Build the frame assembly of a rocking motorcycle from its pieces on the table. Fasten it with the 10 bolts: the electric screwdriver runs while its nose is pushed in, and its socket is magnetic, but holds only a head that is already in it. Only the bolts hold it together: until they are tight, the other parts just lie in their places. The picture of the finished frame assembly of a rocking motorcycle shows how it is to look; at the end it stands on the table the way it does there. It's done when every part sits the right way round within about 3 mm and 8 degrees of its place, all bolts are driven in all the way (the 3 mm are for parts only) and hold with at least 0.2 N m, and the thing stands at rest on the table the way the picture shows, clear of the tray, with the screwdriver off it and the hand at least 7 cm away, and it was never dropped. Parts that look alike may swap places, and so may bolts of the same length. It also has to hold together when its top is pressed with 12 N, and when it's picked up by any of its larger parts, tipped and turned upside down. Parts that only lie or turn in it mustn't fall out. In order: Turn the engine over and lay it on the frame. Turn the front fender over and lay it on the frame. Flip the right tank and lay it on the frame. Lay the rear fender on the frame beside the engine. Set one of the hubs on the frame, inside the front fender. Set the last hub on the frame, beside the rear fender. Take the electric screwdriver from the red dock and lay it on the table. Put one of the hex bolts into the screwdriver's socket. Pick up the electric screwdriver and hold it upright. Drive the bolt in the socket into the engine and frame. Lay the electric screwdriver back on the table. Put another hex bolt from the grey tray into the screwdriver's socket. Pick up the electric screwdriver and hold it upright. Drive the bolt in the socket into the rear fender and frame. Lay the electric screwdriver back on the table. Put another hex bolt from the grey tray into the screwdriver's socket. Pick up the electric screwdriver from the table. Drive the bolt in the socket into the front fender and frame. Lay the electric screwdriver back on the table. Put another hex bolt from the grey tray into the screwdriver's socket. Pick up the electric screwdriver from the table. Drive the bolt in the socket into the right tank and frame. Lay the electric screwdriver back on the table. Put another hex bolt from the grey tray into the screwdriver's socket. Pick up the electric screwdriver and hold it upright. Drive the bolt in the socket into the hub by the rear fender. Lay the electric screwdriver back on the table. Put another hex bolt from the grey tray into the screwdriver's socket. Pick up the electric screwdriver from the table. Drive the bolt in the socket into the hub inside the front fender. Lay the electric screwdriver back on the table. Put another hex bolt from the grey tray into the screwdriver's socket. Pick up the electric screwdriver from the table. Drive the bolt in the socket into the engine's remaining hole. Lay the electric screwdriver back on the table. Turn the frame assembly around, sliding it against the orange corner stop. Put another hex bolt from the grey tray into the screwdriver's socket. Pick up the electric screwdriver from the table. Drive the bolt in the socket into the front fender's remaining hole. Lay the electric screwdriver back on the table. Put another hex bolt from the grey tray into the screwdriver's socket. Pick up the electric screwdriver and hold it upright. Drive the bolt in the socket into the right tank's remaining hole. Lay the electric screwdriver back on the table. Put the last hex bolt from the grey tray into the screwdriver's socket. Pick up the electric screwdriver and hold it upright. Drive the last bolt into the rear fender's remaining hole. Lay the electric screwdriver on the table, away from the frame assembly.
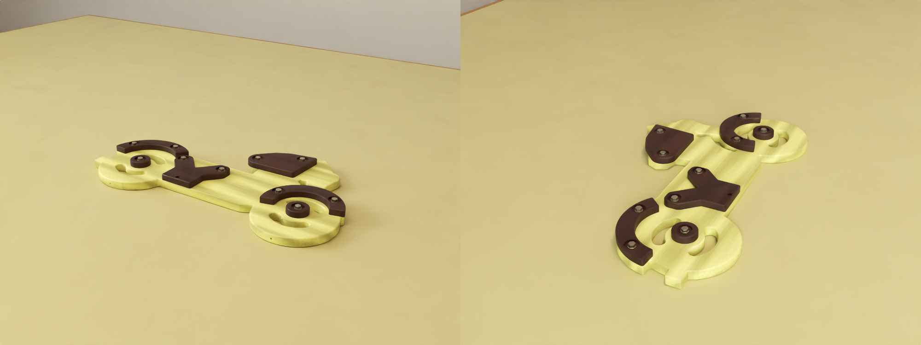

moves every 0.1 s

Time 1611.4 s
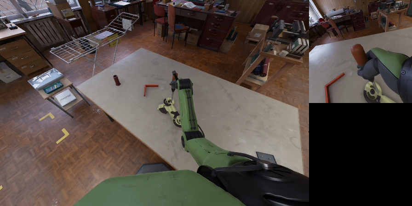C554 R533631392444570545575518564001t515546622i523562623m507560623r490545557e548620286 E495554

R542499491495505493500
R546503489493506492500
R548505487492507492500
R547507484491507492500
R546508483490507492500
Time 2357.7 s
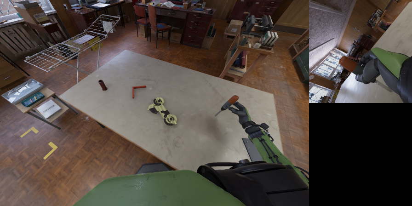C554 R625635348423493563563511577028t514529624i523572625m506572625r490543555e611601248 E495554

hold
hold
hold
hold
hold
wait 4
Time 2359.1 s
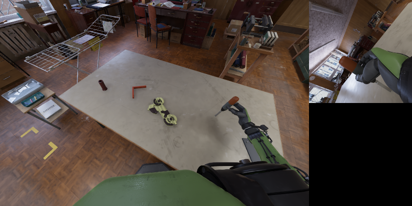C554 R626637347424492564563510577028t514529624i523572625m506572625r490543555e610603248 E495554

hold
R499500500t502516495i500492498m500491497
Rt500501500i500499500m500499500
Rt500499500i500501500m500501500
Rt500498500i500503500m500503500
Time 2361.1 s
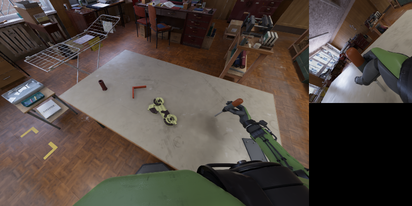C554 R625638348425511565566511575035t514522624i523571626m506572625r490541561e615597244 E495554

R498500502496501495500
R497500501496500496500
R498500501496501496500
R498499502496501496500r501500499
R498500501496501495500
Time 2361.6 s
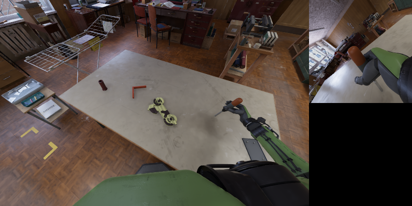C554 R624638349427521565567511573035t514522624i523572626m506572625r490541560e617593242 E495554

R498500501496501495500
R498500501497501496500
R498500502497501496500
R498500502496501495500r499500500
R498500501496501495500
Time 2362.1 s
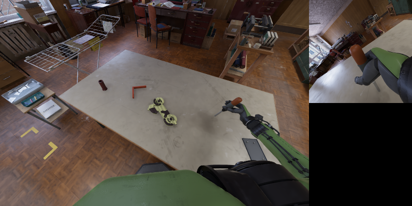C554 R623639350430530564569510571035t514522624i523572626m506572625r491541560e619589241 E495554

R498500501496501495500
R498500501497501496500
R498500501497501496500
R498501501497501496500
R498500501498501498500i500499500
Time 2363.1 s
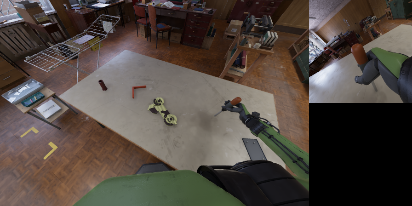C554 R623639350434540564572509569032t515524624i523572626m506569625r490540564e621586241 E495554

Rt500504500m500495500
Rt500503500m500500499
Rt500503500m500500499
Rt500503500
Rt500503500
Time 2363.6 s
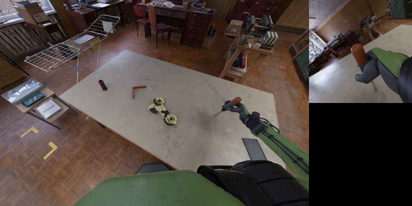C554 R623639350434540564572509569026t515529624i523571626m506568625r490540565e621586241 E495554

Rt500503500
Rt500503500
Rt500503500
Rt500503500
Rt500503500
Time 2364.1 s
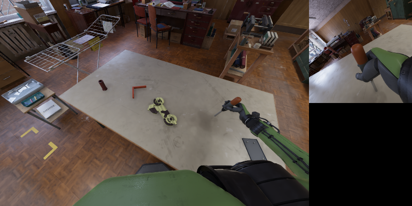C554 R623639350434540564572509569021t515534624i523571626m506568625r490540565e621586241 E495554

Rt500503500
Rt500503500
Rt500503500
Rt500503500
Rt500503500
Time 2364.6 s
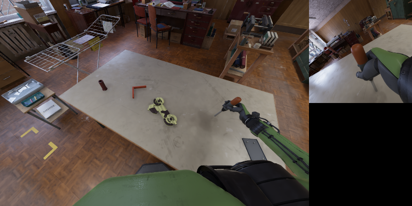C554 R623639350434540564572509569017t515538624i523571626m506568625r490540565e621586241 E495554

Rt500503500
Rt500503500
Rt499503500
Rt499500500i500499500
Rt501508497i500494499m500495499r500500499
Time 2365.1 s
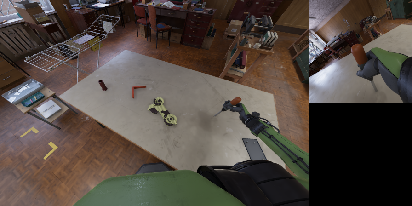C554 R623639350434540564572509569013t515542624i523571626m506568625r490540565e621586241 E495554

Rt502518492i499489498m499490497r500500497
Rt503525487i499486496m499486495
R500497500500499500500r500500497
R500493500500497500500m500488495r500500497
R500489500500496499500i499493499r500500497
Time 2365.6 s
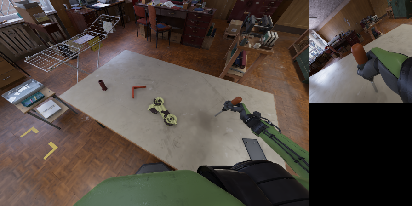C554 R622638350432540562570509571002t516546622i523563623m507564624r490541562e622585241 E495554

R499488499500495499500i499494499r500501497
R499491499
Rr500501497
Rt501521490
Rr500501498
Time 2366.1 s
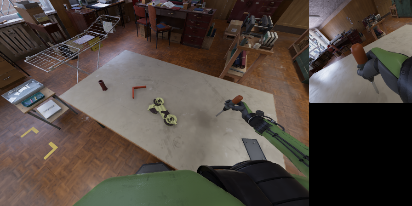C554 R622636350430540560568509573002t516546622i522564624m507562624r490544559e623582242 E495554

Rr500500498
hold
hold
hold
hold
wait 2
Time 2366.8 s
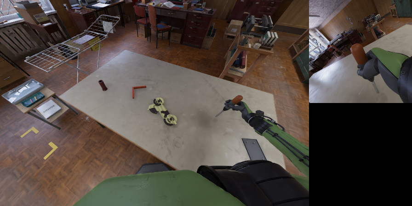C554 R622636350430540560568509573002t516546622i522564624m507562624r490544558e623582242 E495554

Rt500521490
hold
hold
hold
Ri500493499
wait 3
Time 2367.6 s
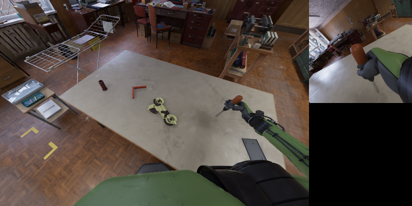C554 R622636350430540560568509573002t516546622i523563624m507562624r490544558e623582242 E495554

hold
hold
Rt500521490
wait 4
Ri500494498
hold
hold
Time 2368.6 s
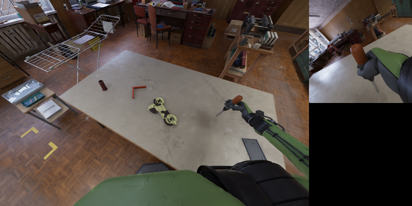C554 R622636350430540560568509573002t515546622i523563623m507562624r490544558e623582242 E495554

hold
hold
Ri499496500
hold
Ri499495499
Ri500493498
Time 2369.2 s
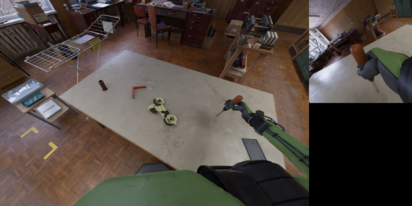C554 R622636350430540560568509573002t515546622i523564624m507562624r490544558e623582242 E495554

hold
Ri500494499
Ri499495499m499491495
hold
hold
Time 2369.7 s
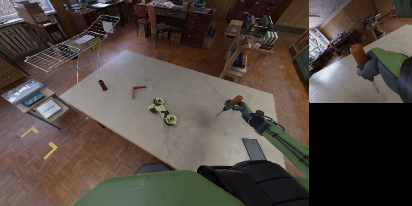C554 R622636350430540560568509573002t515546622i523563624m507562623r490544558e623582242 E495554

hold
hold
hold
hold
hold
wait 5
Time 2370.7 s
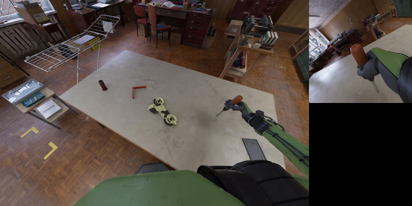C554 R622636350430540560568509573002t515546622i523563624m507562623r490544558e623582242 E495554

hold
Rt499521490
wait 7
Rt499520490
Ri500495499
hold
hold
hold
hold
hold
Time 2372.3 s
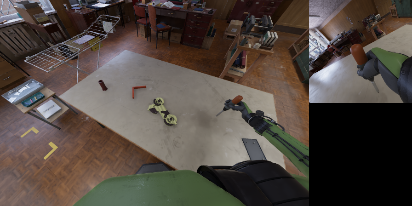C554 R622636350430540560568509573002t515546622i523563624m507562623r490544558e623582242 E495554

hold
hold
hold
hold
hold
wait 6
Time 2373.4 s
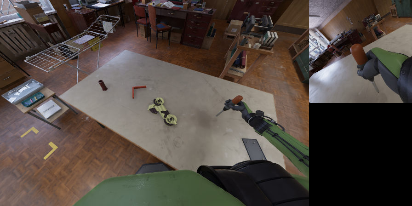C554 R622636350430540560568509573002t515546622i523563624m507562623r490544558e623582242 E495554

hold
hold
R498495501499498499500
R493487503499495498500
R483482504500491496500
R471482504501488494500
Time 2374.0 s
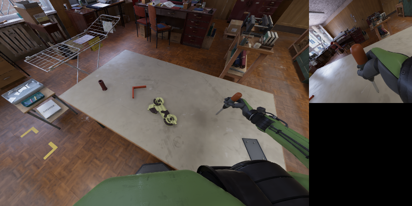C554 R618630351427543553561507579002t515546622i523563624m507562623r490544558e625577243 E495554

R460488502502488492500
R453493501503490491500
R449498499505493492500
R448500498506496492500
R448500497507499493500
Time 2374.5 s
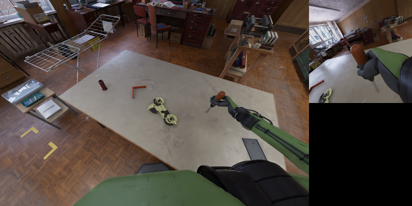C554 R592629351427550547550492586002t515546622i523563624m507562623r490544558e624578242 E495554

R448500497507501494500
R448500498507504496500
R449500499507506499500
R450497501507507502500
R451497502505508503500
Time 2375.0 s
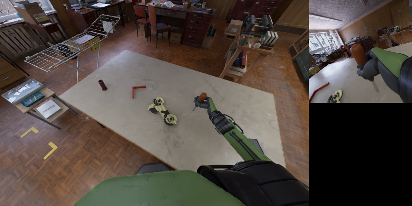C554 R569629350433546558557481580002t515546622i524563624m507562623r490544558e609604234 E495554

R451496503503508504500
R451494504501508504500
R452490504500506503500
R453485503499504502500
R457483501498502501500
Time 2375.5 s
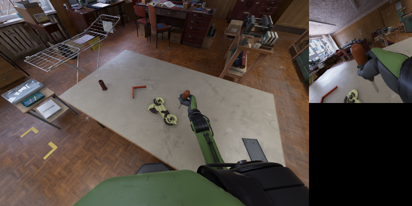C554 R541624353438541567568484572002t515546622i524563624m507562623r490544558e574628234 E495554

R464483499497501500500
R476487498498500499500m499490495
R488493498
hold
Rt500520491
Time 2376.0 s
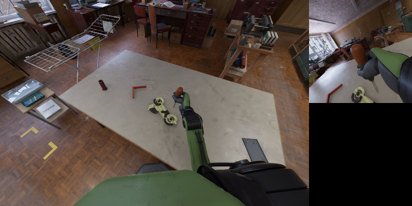C554 R533620353439543566568485572002t515546622i524563624m507562623r490544558e557632237 E495554

hold
hold
Rt500521490
B500500504
R494499500 B500500517
R482499503500499499500 B500500533
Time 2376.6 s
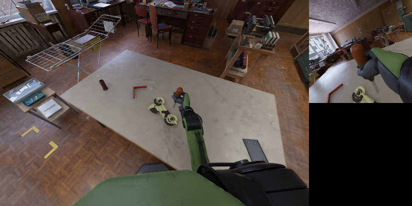C554 R532620353439543566568485572002t515546622i524563624m507562623r490544558e555632237 E495554

R472499506500498499500 B500500542
R476499505 B500500537
R494499500 B500500522
R516499495500501500500
R527499493
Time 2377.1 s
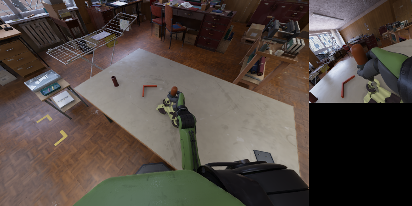C554 R527620354438543566567485573002t515546622i524563624m507562623r490544558e548633237 E495554

R523499495500501500500
R512499498
hold
R501498500500500500500
hold
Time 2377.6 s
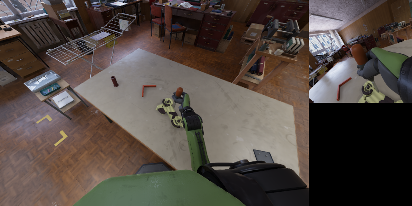C554 R533620353439543566568485572002t515546622i524563624m507562623r490544558e557632236 E495554

hold
hold
hold
hold
hold
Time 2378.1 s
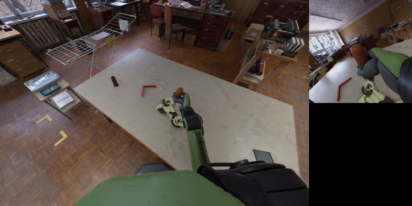C554 R533620353439543567568485572002t515546622i524563624m507562623r490544558e557632236 E495554

R500500500
R496506503497500500500
R492514506494500500500
R488521509492500499500
R487523510492499499500
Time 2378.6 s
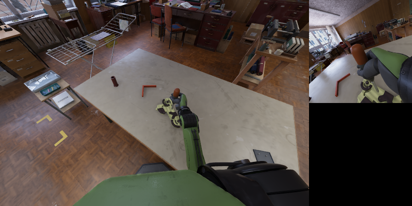C554 R530626355439547564568490573002t515546622i524563624m507562623r490544558e552633239 E495554

R490522507
R496517502498500500500
R500510499499500500500
hold
hold
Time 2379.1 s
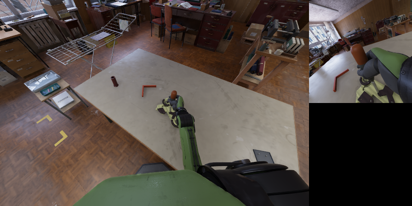C554 R527634357439550561568494573002t515546622i524563624m507562623r490544558e548633240 E495554

hold
hold
hold
hold
hold
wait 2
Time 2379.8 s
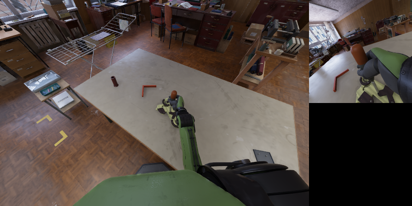C554 R528634357439550561568494573002t515546622i524563624m507562623r490544558e548633240 E495554

hold
hold
hold
hold
hold
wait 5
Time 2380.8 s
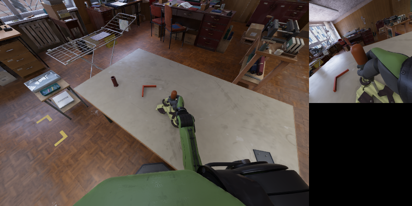C554 R528634357439550561568494573002t515546622i524563624m507562623r490544558e548633240 E495554

hold
hold
hold
hold
hold
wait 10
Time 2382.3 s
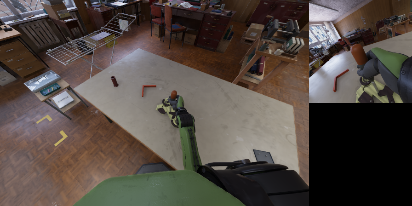C554 R528634357439550561568494573002t515546622i524563624m507562623r490544558e548633240 E495554

hold
hold
R501500499
R501502499
R501504499
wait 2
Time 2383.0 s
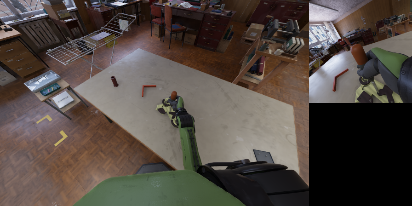C554 R528635357439550561568494573002t515546622i524563624m507562623r490544558e548633239 E495554

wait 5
Rt501521490
hold
hold
hold
Rr500499499
hold
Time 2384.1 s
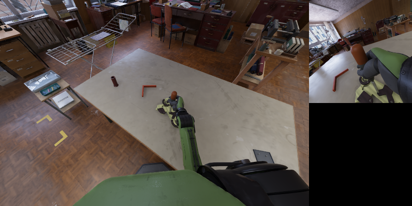C554 R528635357439550561568494573002t515546622i524563624m507562623r490544558e548633239 E495554

hold
hold
hold
hold
hold
hold
Rt500521490
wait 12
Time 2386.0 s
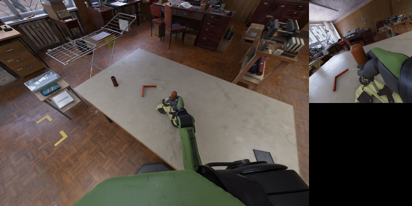C554 R528635357439550561568494573002t515546622i524563624m507562623r490544558e548633239 E495554

hold
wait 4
R501499499
Rt500520490
R501500500
R501500500
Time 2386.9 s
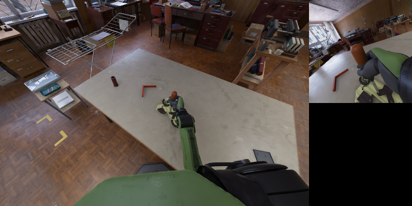C554 R528635357439550561568494573002t516546622i524563624m507562623r490544558e549633239 E495554

R501501500t499519491
R501502499
hold
hold
R500499500
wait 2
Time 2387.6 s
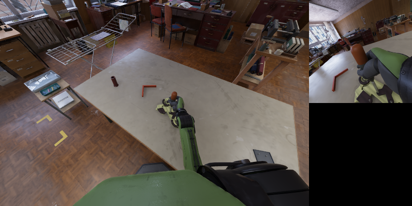C554 R528636357439550561568494573002t515546622i524563624m507562623r490544558e549633239 E495554

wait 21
R500501499
R500504499
R501506500
R501506500
R500507499r500499499
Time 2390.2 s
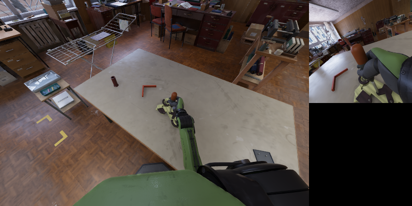C554 R528637357439550561568493573002t516546622i524563624m507562623r490544557e549633239 E495554

R500508499
hold
R500506500r500499499
R500506500t498519491
R500507500
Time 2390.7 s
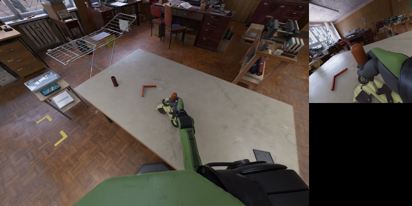C554 R528638357439550561568493573002t516546622i524563624m507562623r490544557e549633239 E495554

hold
hold
R499507500
hold
Rr500499499
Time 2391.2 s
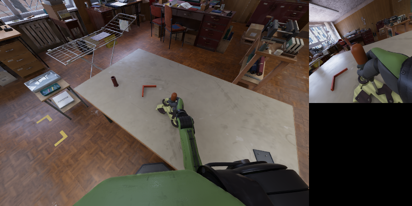C554 R528639357439550561568492573002t516546622i524563624m507561623r490544557e549633239 E495554

R500507499
hold
R499508499
hold
Rt497519491
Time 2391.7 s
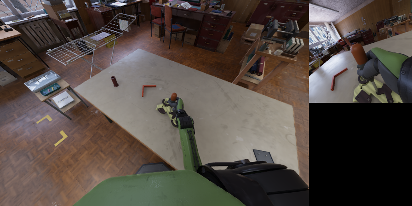C554 R528639357439550561567492573002t516546622i524563624m507561623r490544557e549633239 E495554

hold
R500507500
hold
hold
R499507500
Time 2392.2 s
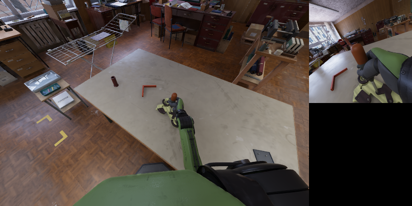C554 R529639357439550561568492573002t516546622i524563624m507561623r490544557e549633239 E495554

hold
hold
R499508499
hold
hold
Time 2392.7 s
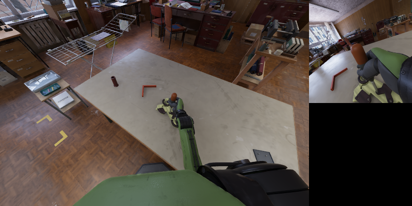C554 R528639357439550561567492573002t516546622i524563624m507561623r490544557e549633239 E495554

R500507500
Rt496519491
hold
hold
hold
